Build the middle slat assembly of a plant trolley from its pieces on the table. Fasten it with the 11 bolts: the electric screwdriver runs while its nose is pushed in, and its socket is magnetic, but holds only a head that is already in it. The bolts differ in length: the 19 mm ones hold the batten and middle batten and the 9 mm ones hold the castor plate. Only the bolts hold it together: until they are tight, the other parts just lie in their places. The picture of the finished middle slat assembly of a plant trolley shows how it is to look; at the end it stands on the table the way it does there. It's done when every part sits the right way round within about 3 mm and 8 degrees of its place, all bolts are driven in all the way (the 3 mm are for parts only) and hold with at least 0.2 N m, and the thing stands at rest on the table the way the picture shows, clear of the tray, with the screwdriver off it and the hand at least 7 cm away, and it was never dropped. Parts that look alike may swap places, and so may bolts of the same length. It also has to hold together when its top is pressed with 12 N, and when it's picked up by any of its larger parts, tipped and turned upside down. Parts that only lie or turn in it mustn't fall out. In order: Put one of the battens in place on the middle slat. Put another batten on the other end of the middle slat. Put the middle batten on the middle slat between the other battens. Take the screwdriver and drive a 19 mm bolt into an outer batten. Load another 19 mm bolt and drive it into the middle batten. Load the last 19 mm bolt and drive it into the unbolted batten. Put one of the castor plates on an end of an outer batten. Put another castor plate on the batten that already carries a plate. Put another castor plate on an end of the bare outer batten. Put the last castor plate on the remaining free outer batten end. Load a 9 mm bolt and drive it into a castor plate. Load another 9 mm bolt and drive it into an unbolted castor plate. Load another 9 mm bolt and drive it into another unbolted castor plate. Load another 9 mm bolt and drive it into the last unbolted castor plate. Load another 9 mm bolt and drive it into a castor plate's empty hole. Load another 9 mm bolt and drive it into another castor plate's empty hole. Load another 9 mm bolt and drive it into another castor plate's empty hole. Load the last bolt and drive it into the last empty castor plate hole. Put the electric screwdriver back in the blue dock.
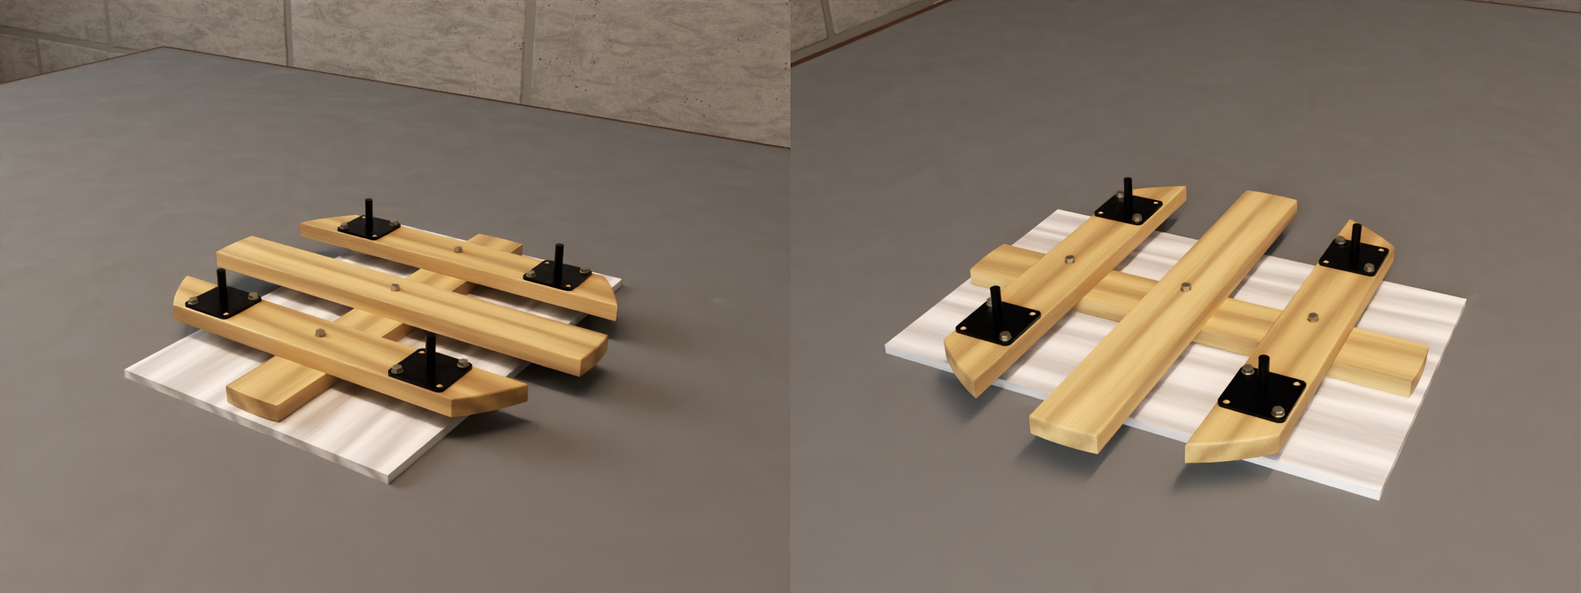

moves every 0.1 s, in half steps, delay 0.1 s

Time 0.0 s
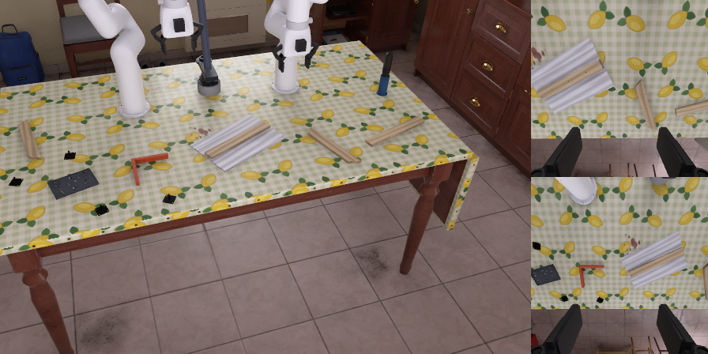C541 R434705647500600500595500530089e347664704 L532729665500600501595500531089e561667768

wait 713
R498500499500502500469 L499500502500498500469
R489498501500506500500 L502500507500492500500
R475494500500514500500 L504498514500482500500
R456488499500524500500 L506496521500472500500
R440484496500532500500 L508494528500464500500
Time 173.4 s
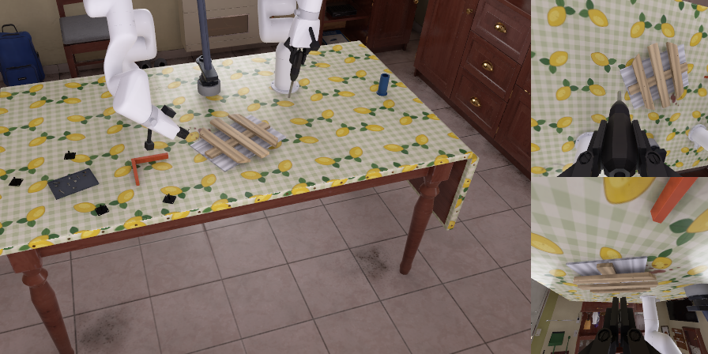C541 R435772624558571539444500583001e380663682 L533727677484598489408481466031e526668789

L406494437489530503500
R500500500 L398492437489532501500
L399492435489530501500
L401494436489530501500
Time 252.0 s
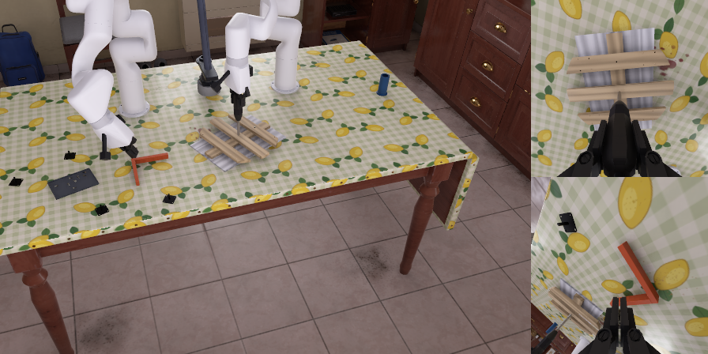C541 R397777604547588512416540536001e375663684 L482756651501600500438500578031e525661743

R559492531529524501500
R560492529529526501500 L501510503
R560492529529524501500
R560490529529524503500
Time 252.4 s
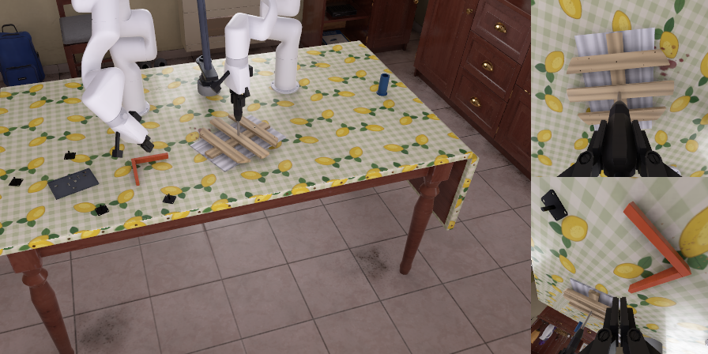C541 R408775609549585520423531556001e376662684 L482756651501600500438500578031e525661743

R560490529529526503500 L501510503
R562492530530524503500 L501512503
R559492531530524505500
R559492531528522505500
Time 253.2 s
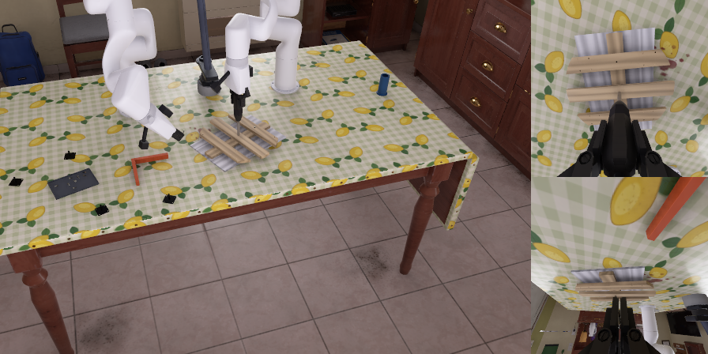C541 R432772622553578535444501583001e380663684 L482756651501600500438500578031e525661743

R512500508 L499512502
R507500504500500500500
hold
L501510503
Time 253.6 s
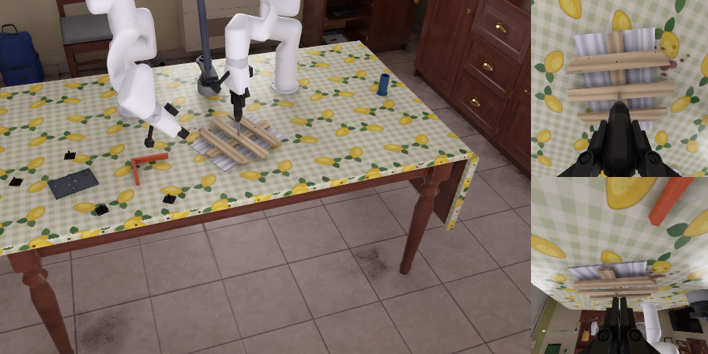C541 R436772624553577535445500583001e380662685 L482756651501600500438500578031e525661743

hold
L501510503
L501512503
hold
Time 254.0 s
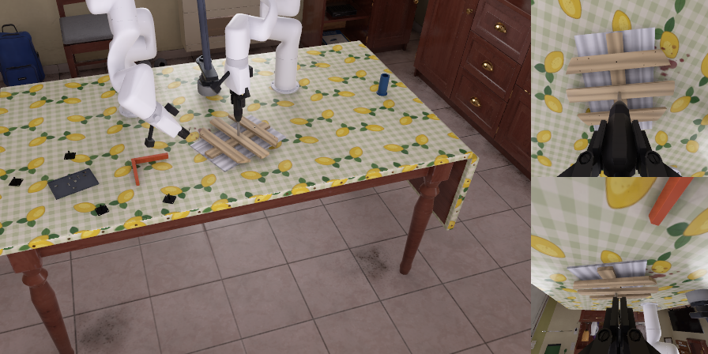C541 R436772624553577535445500583001e380662685 L482756651501600500438500578031e525661743

hold
hold
hold
hold
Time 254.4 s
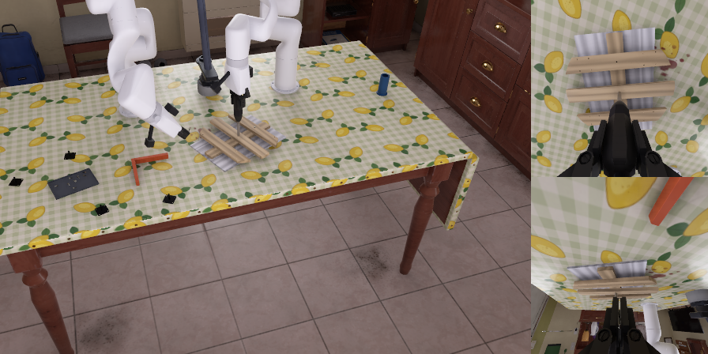C541 R436772624553577535445500583001e380662685 L482756651500600500438500578031e525661743

hold
hold
hold
hold
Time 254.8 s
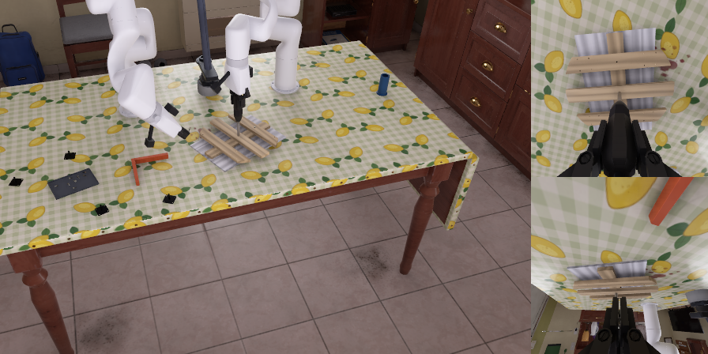C541 R436772624553577535445500583001e380662685 L482756651500600500438500578031e525661743

hold
hold
hold
hold
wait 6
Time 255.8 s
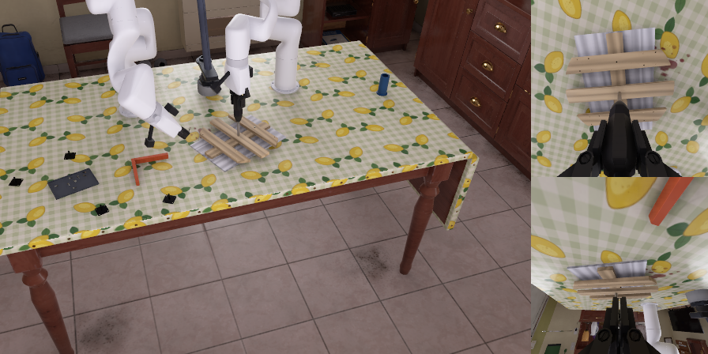C541 R436772624553577535445500583001e380662685 L482756651500600500438500578031e525661743

hold
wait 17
L503510503
L511508504499500504500
L524504505499500510500
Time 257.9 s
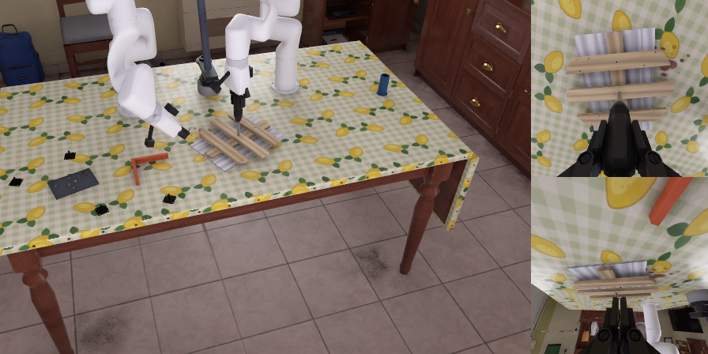C541 R436772624553577535445500583001e380662685 L482756651500600500438500578031e525661743

L534504504499500516500
L540508506500500521500
L540510506499500523500
L540510506499500523500
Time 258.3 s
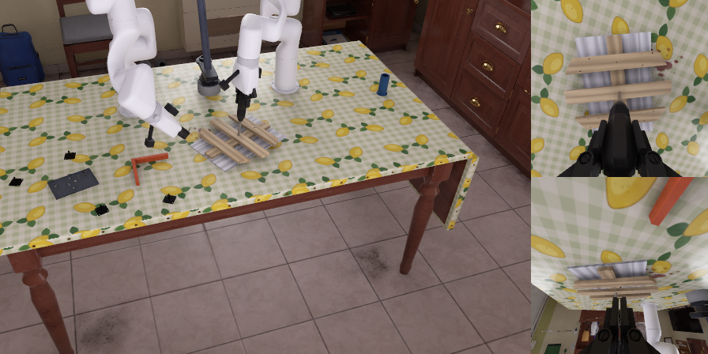C541 R436772624553577535445500583001e380662685 L488756652484599498439492579031e528660749

L536512507500500521500
L532512506500500521500
L525510506498500518500
L516502503500500513500
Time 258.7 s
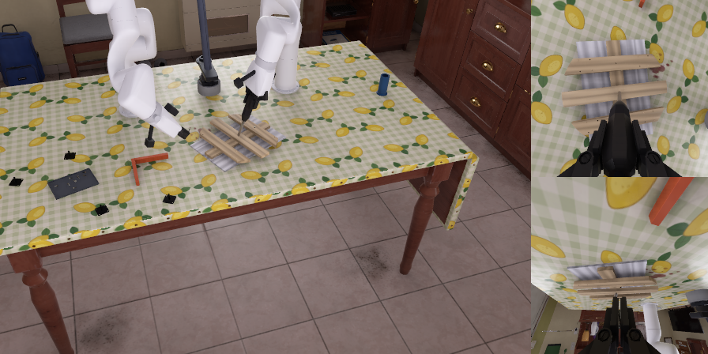C541 R436772624553577535445500583001e380662685 L494757653468595496441483579031e529660752

L506490502
L502474501
L494446494499502502500
L479430485498500499500
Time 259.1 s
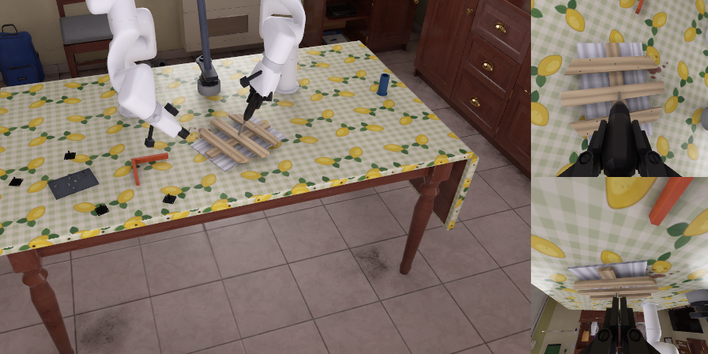C541 R436772624553577535445500583001e380662685 L496755653462593497442479579031e530660754

L455432471494498498500
L433442458493498496500
L421450450491496495500
L420450448491496495500
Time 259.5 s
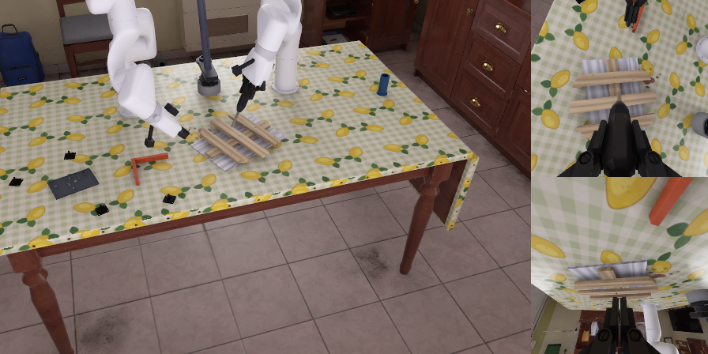C541 R436772624553577535445500583001e380662685 L488744648464593493441483579031e529660753

L417454449491496495500
L418452447491496495500
L419454452490496497500
L423458453490496497500
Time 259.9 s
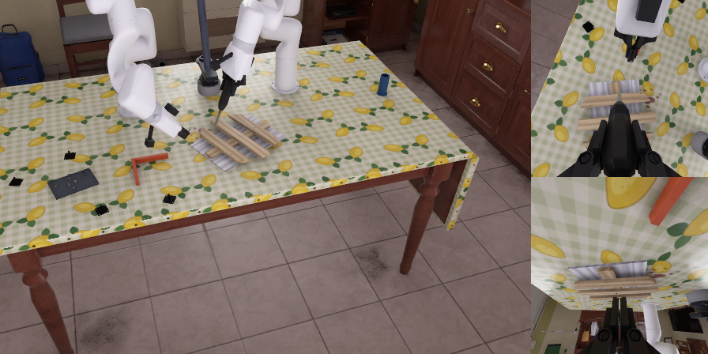C541 R436772624553577535445500583001e380662685 L472734637468594487438490578031e526660744

L437476459490498497500
L451496470
L472510481496498499500
L487512490
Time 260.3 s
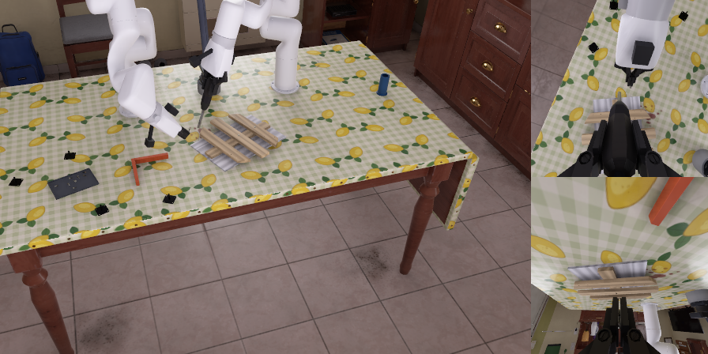C541 R436772624553577535445500583001e380662685 L458729629471594481437496577031e522662736

L495508496
L501506498
L500504500
hold
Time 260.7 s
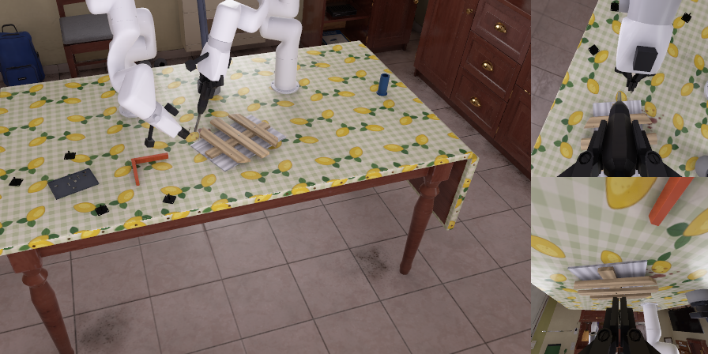C541 R436772624553577535445500583001e380662685 L456732627472594481436496577031e521663734

hold
hold
hold
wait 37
R503500499498506499500
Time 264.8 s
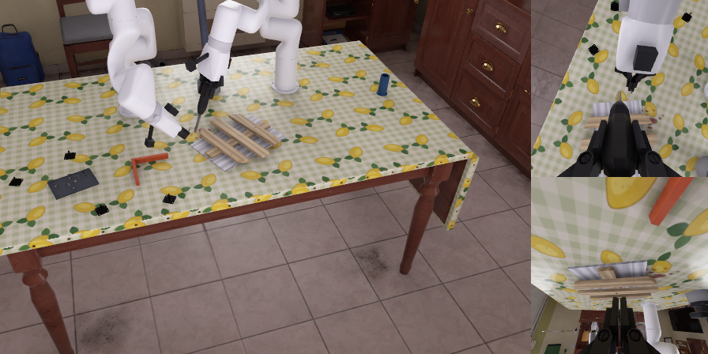C541 R436772624553577535445500583001e380662685 L456732627471594480436497577031e521663734

R506500495496512499500
R509500492494520498500
R512500489492526498500
R512500487491532495500
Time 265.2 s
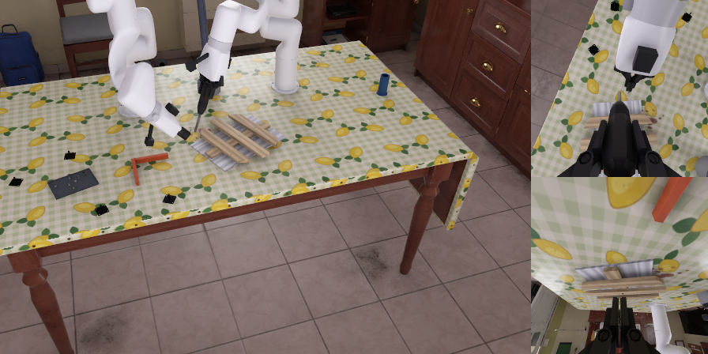C541 R437772622557577528453503588001e379662687 L456732627471594480436497577031e521663734

R512498487489534495500
R510500488489532495500
R511500491492528493500
R509500492494522494500
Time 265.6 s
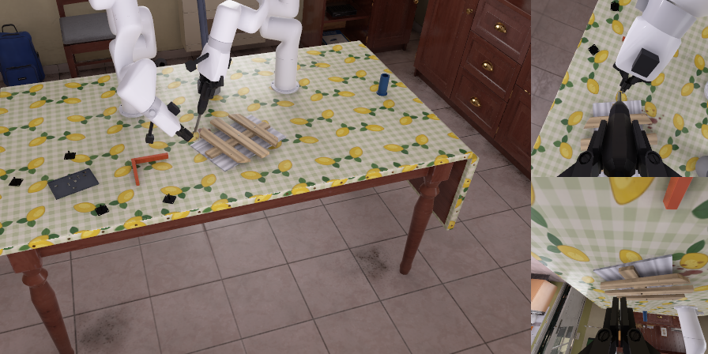C541 R440772620564576509474510596001e378661693 L456732627471594480436496577031e521663734

R506500495495514496500
R503500497496508499500
R501498498
R501494498500502500500
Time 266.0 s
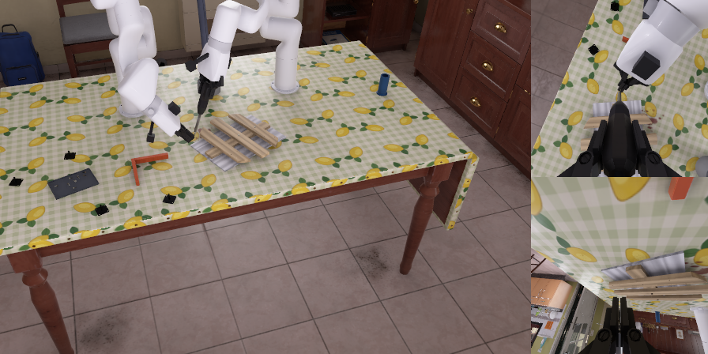C541 R440772619566575501484514598001e377660695 L456732627471594480436497577031e521663734

hold
R502496501
R502496501
R502494501
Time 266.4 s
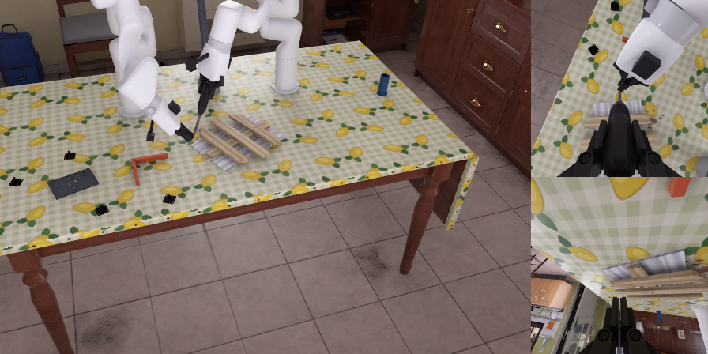C541 R441771619566575501484513598001e377660696 L456732627471594480436497577031e521663734

hold
R500498500
hold
hold
L500498500
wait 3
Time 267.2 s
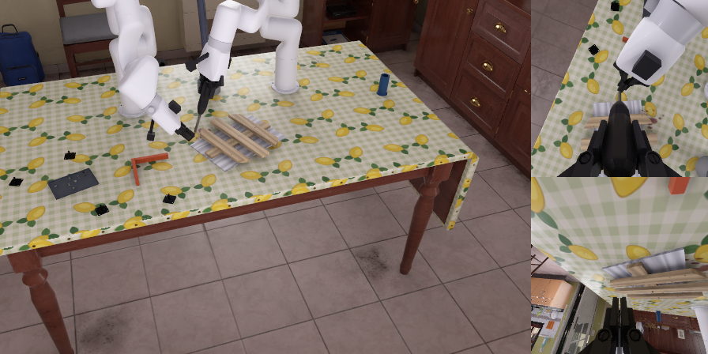C541 R441770619566575501484513598001e377660697 L456732627472594480436497577031e521663734

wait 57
R500502500500500500514
R500502500500500500503
R498500499
R488498498
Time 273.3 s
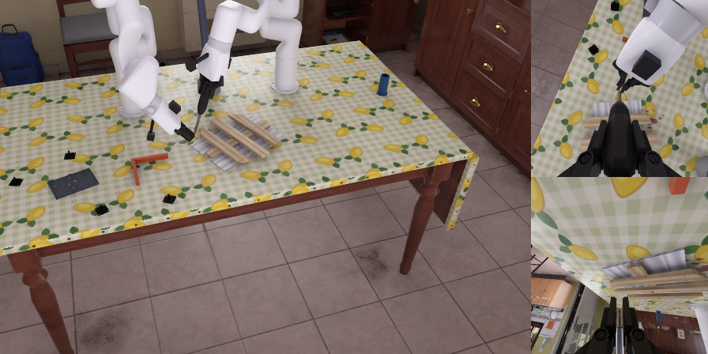C541 R441771619566575501484513598012e377660697 L456732627472594480436497577031e521663734

R475498492
R460500475496496507500
R458504460491490514514 L502498501
R466506441487486521500 L506502506503500497500
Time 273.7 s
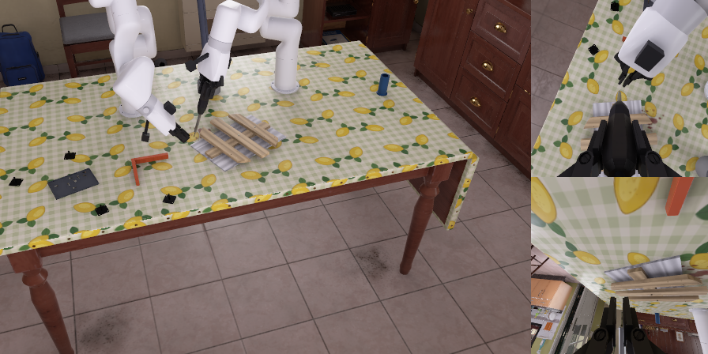C541 R435770616564577500482515597008e376660697 L456732627471594480436497577031e521663734

R482514438487480527500 L515508513507500490500
R492512431486478531500 L524516524512500481500
R492514432488478532500 L532524533517500474500
R493512435489478530500 L537534537520500471500
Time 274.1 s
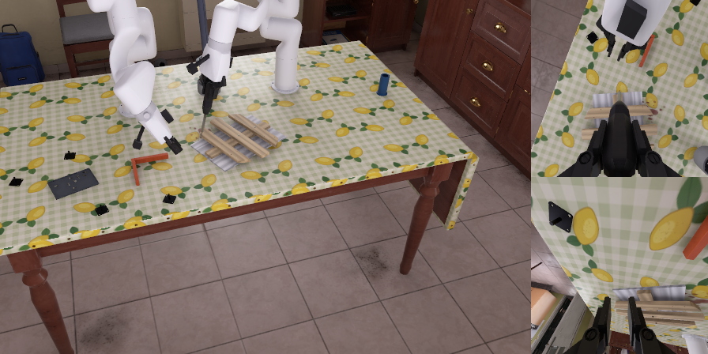C541 R431773601546589501463518591022e380662686 L461735632483598488436498576031e521663733

R493512435489478530500 L538540533520500471500
R491512436491476529500 L526548525515500479500
R490514432490476531500 L514552517508500488500
R488514431492476531500 L506544508504500495500
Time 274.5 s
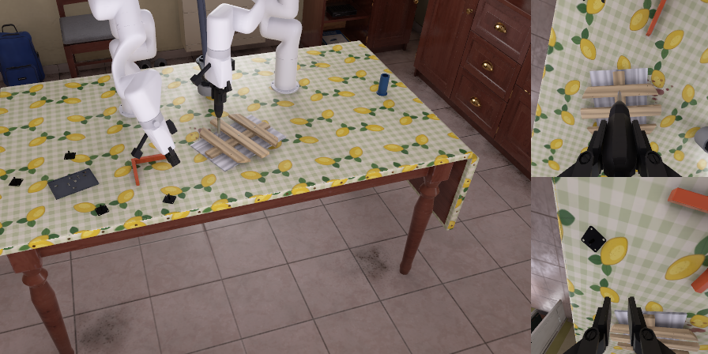C541 R429776587526596500445515582021e385667675 L467745637498600498435500576031e519665730

R496516432495476530500 L501528503
R495522436497476530500 L502514501
R494532439497478529500 L501510503
R497544457498482520500
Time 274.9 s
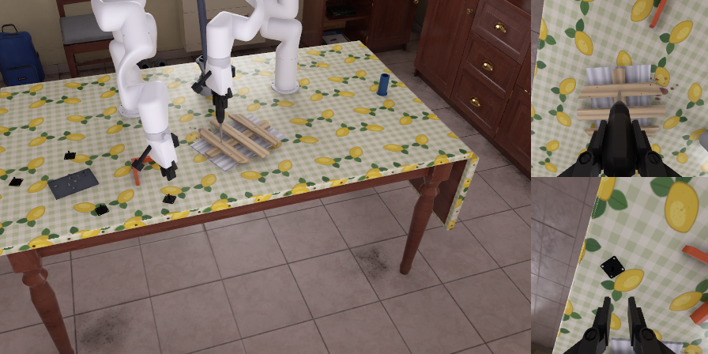C541 R427780575508600501432505573021e390672667 L467749638499600499435500576031e519665729

R496550474498488512500
R497542489498494506500
R503528497
R503516499
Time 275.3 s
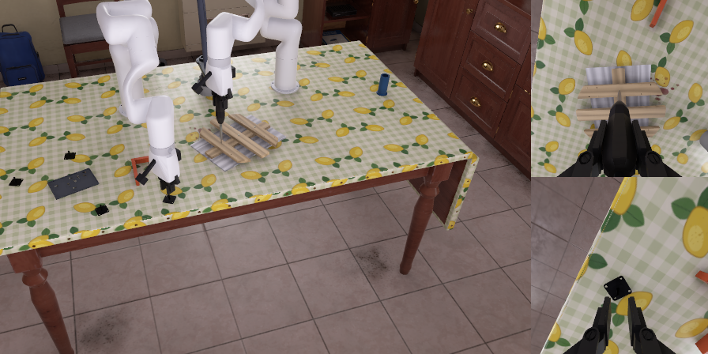C541 R427788571500600500426500567021e395679659 L467749638499600499435500576031e519665729

R500510500
R499506502
hold
R500500500
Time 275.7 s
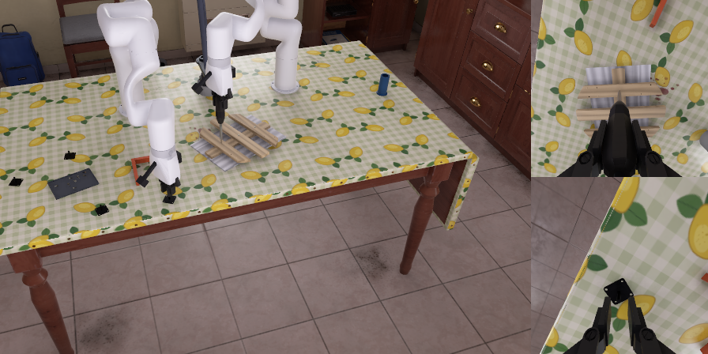C541 R427790570500600500426500567021e396680659 L467749638499600499435500576031e519665729

hold
hold
hold
hold
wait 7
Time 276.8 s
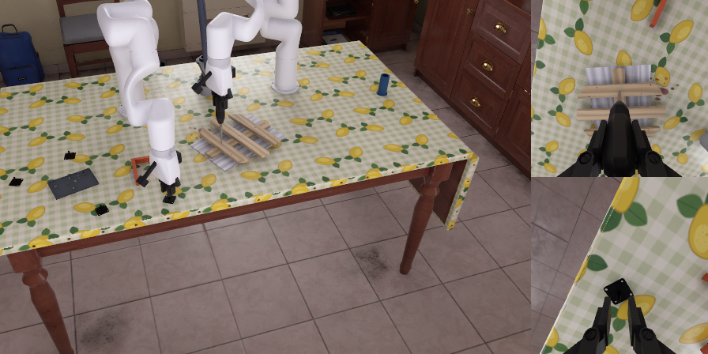C541 R427790570500600500426500567021e395680659 L467749638499600499435500576031e519665729

hold
hold
hold
hold
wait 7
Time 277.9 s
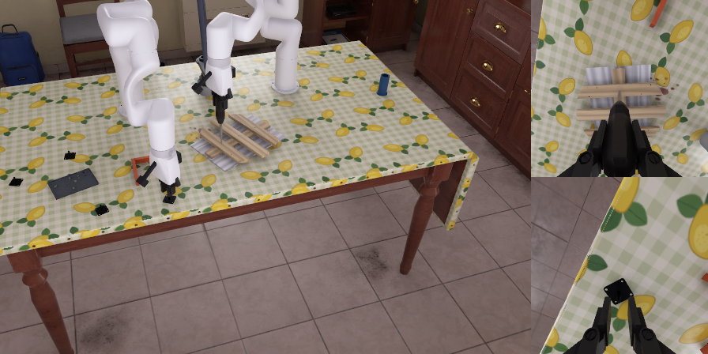C541 R427790570500600500426500567021e395680659 L467749638499600499435500576031e519665729

hold
hold
hold
hold
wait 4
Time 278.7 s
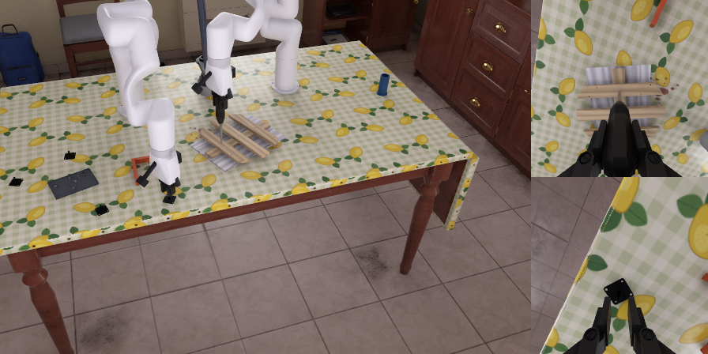C541 R427790570500600500426500567021e395680659 L467749638499600499435500576031e519665729

hold
hold
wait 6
R500508500 L502500501
R499518497 L505502504
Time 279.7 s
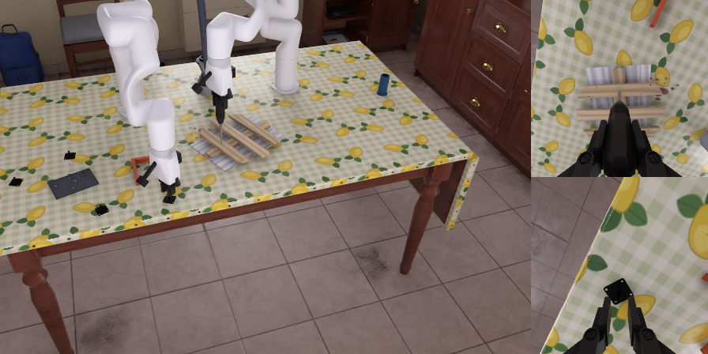C541 R427790570500600500426500567021e395680659 L467749638499600499435500576031e519665729

R501526498 L505504504
R501522498 L502502501
R503514499 L500502500
R499512502499502502500 L500502500
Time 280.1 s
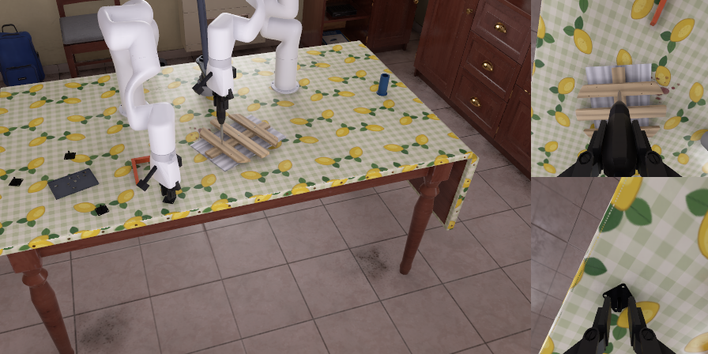C541 R427795570500600500426500567021e396682657 L468750638499600499435500576031e519665730

L500502500
R500500500500500500500 L500502500
hold
L499500497
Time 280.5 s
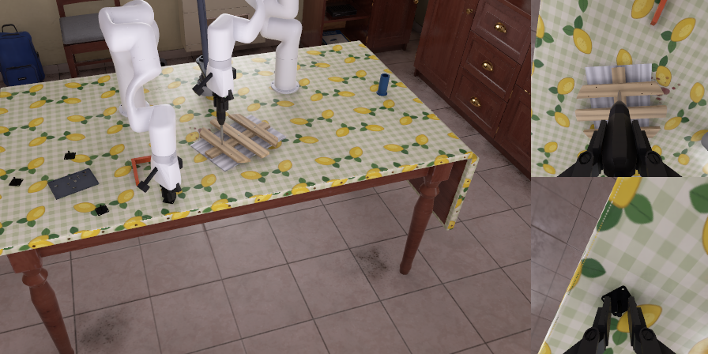C541 R427796570499600500426500568021e397682657 L468751638499600499435500576031e519665730

L499500497
R501500498500500500478 L499502497
hold
R500500500 L500500500
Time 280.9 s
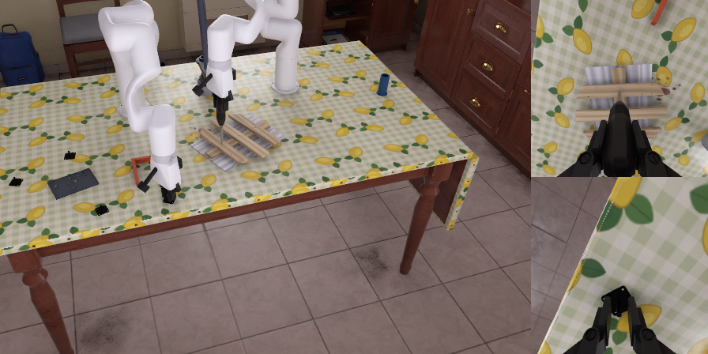C541 R427796570500600500426500568021e397682656 L468752638499600499435500576031e519665729

hold
hold
hold
hold
